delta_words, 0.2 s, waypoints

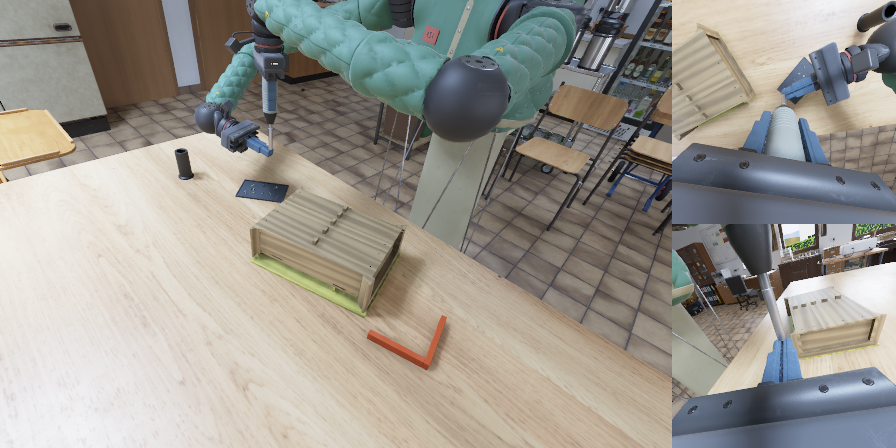R -150 455 865, 86 19 -47, -47 0 -88, 2. L -140 315 860, -1 100 0, -37 -1 93, 37. Base. Camera 621, 6 63 78, 100 -9 0

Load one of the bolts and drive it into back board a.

R right 0 tipaway 0 open 15 L up 1 tipaway 0 close 10 B500500500
